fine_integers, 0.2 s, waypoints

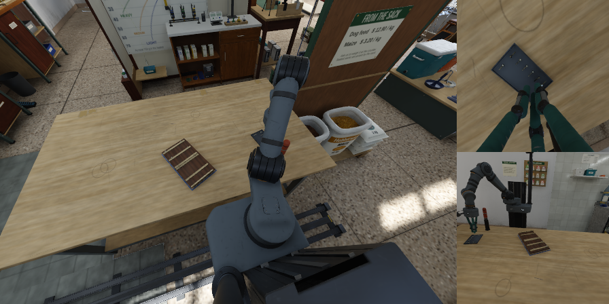R 514 -260 63, 2 -7 -100, 17 -98 7, 12. Base. Camera 8 148 788, 54 -16 -83, -29 -96 0
51430,-25990,6296,30633,2665,143,1241,0,0,0

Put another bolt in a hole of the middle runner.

51157,-27373,5749,30575,2384,102,1244,0,1,0
